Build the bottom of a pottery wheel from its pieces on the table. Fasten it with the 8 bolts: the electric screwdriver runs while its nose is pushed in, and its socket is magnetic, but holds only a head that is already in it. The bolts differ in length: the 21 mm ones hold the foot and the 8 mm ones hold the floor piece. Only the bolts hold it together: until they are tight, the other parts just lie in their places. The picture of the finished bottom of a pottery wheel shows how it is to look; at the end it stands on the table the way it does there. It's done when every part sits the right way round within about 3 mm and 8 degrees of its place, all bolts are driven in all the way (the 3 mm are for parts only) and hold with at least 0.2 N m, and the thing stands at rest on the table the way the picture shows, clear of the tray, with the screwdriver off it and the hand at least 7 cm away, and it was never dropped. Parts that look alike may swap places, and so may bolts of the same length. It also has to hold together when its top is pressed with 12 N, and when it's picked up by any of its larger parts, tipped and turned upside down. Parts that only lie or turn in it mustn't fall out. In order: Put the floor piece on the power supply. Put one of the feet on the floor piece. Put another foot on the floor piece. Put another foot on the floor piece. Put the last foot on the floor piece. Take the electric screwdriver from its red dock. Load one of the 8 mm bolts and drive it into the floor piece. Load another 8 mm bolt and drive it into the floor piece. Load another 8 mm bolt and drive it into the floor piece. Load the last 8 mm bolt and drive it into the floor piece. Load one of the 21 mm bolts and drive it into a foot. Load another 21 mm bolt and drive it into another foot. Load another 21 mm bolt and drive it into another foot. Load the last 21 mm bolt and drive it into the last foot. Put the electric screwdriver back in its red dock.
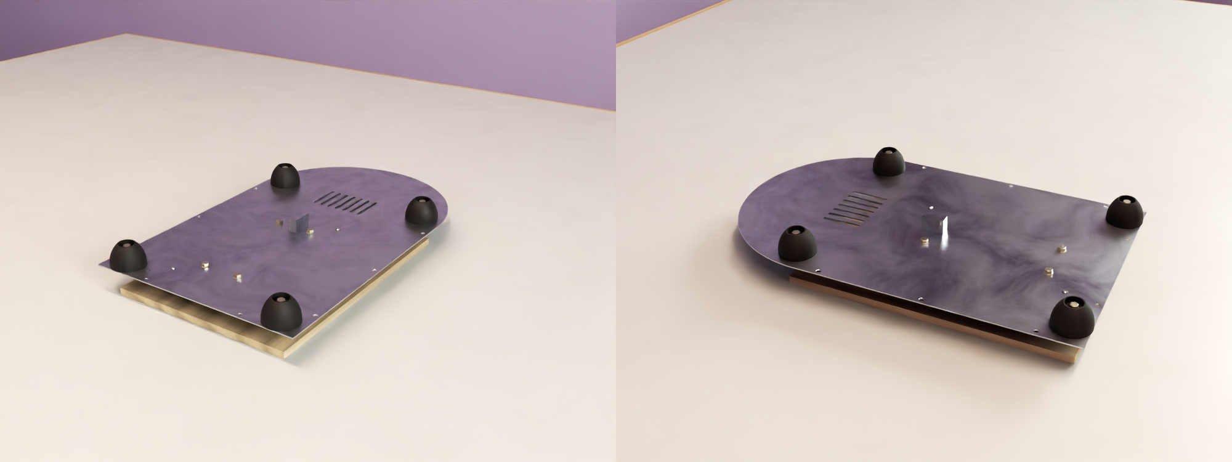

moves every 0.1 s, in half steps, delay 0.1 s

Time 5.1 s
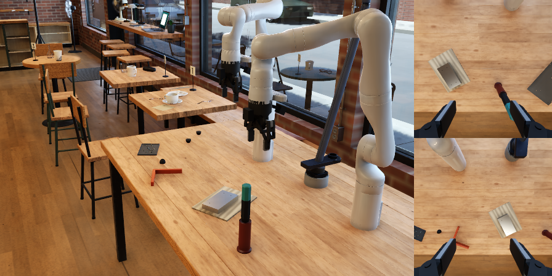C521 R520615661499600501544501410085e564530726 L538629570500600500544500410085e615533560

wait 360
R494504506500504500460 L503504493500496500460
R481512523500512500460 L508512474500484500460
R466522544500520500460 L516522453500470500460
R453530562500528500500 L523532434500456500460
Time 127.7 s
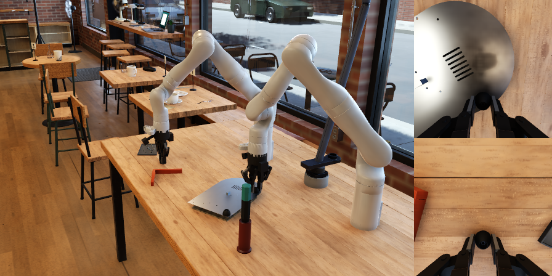C521 R445704712501600500456501590027e493564693 L546696624500600500590500544026e568555579

hold
hold
hold
hold
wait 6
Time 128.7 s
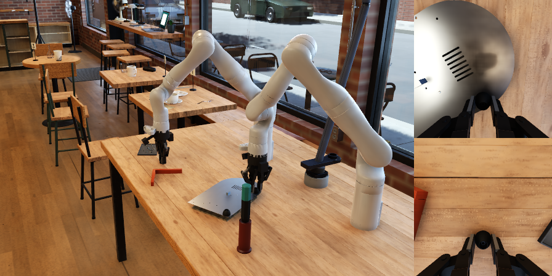C521 R445704712501600500456501590027e493564693 L546696624500600500590500544026e568555579

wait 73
L500502500
L498502501
hold
L498502501500500500516
L500502500
hold
hold
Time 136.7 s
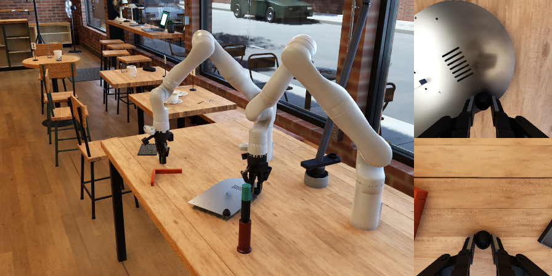C521 R445704712501600500456501590027e493564693 L545696624500600500590500544032e568556579

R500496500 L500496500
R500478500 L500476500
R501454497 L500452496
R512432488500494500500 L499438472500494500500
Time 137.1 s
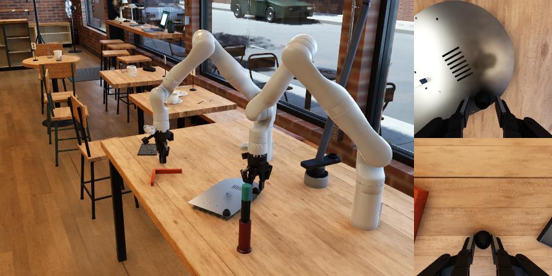C521 R445702712501600500456501590027e494563693 L546694624500600500590500544042e569555579

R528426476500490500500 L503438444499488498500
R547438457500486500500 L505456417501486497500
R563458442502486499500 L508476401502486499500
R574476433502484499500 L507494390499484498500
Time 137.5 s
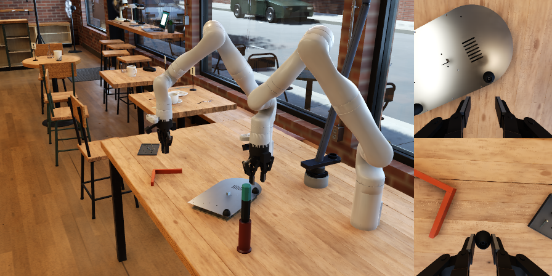C521 R450688707500600499450501587028e506553693 L546682614500600500587500550042e580547569

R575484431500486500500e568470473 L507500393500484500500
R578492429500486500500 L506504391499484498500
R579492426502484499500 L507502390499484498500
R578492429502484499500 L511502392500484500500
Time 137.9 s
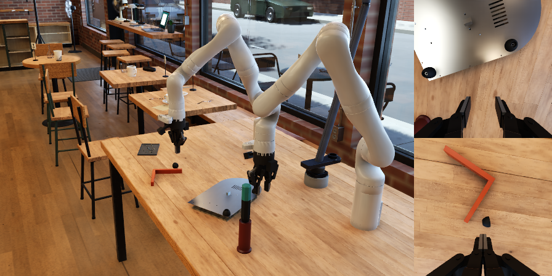C521 R466684693500600499441501581000e521546688 L547682591500600500581500559042e588544557

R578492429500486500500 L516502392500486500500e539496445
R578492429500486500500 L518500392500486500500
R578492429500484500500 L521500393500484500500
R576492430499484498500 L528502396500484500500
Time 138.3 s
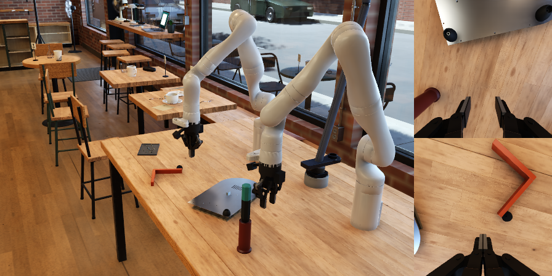C521 R482682677500600500433500574000e534542685 L550682568500600500574500568042e597542546

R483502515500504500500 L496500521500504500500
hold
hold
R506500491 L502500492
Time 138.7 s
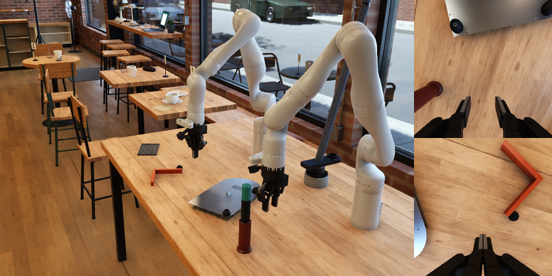C521 R484682675499600501432498573000e535542685 L550682565499600503573499568042e598542545

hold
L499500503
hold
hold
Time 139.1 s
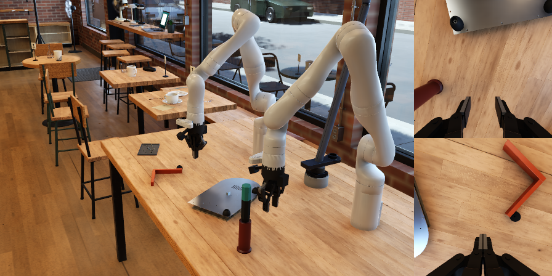C521 R485682675500600500432500573000e536542685 L551682565500600501573500569042e598542545

hold
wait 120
R498500501500498500540 L501500497
R491502508500490500540 L509500480500496500500
R481502514500478500540 L520500460500492500500
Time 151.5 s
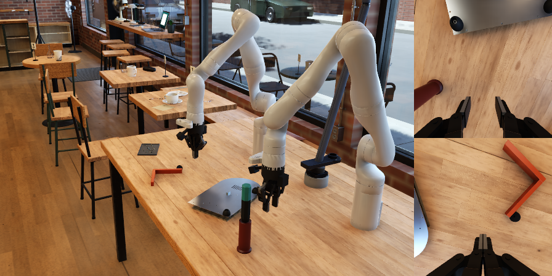C521 R484682675500600500431500572004e535542685 L551682565500600501573500569042e598542545

R473504521500470500527 L531500436500490500500
R470504523500464500500 L540500419500488500500
R468506524500462500500 L544502407500486500500
R470506523499464498500 L546502406500484500500
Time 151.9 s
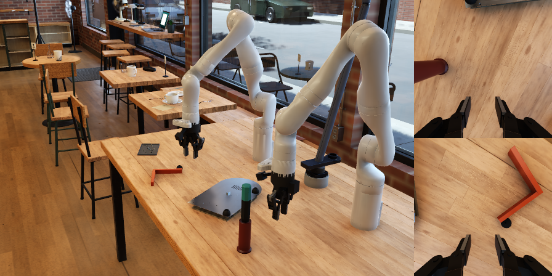C521 R479683679500600500418500557042e530542688 L557682552500600500568500574042e605541541

R470508523499464498500 L548504407500484500500
R468506524500464500500e472508512 L551502408500484500500
R470508523500462500500 L557502409499484498500
R470512523500462500500 L560502414499486498500
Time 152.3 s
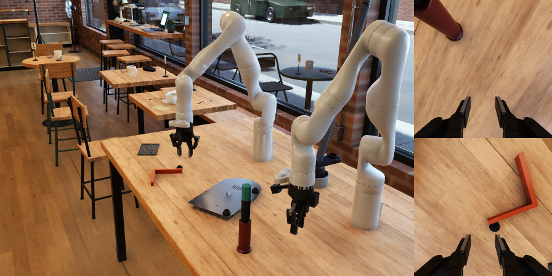C521 R472685685501600500404501529042e524544691 L568682530499600501557500582042e615540535

R471518522500462500500 L565502418500486500500
R474522518500464500500 L568502420500484500500e554504476
R481524512500468500500 L573502424500484500500
R493526507500472500500 L578500431499484498500
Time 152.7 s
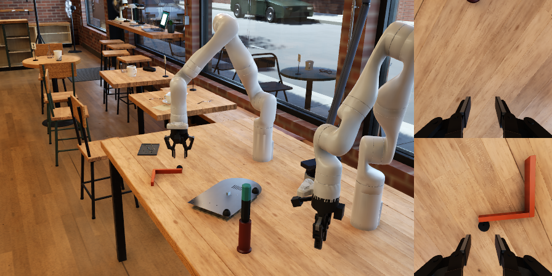C521 R466689689501600501400501502042e516546695 L582683513499600501548500588042e626541531

R499516503498484501500 L583500437499484498500
L588502444499484498500
R499498498500500500500 L592504451500484500500
L593504457500486500500
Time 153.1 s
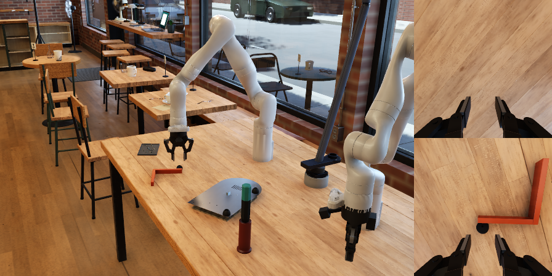C521 R466691689501600500400501492042e513548696 L600683500500600501538499593042e637541529

L597502464500486500500
L600502472499484498500
L603502477499484498500
L602502479499484498500
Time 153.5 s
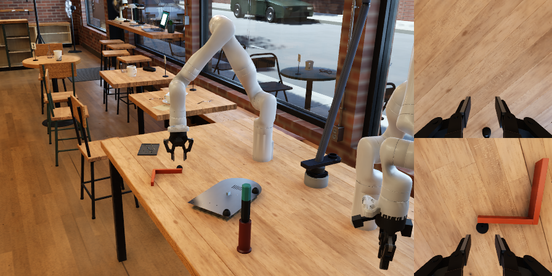C521 R466691689501600500400501492042e513548696 L621684492500600501527499596042e648541530

L602502479500484500500
L601500480500486500500
L596502484500486500500
L583506486499488498500
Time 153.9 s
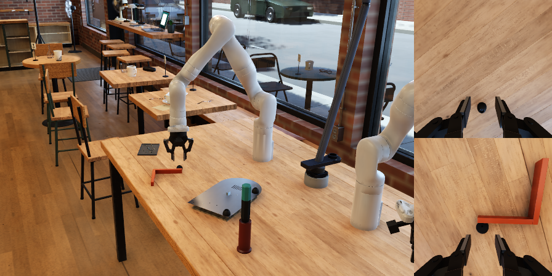C521 R466691689501600500400501492042e513548696 L643684488500600500517500599042e658542533

L568514489499490498500
L552520489500490500500
L533526492500492500500
L516528495
